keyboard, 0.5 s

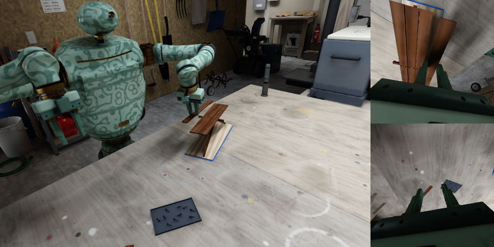R -347 318 537, 19 97 -16, 59 1 81, 46. L 12 434 889, 11 97 23, -89 -1 45, 23. Base. Camera 601, -3 48 87, 100 6 0

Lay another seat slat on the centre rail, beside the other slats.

L> d2 f5 s1 x10
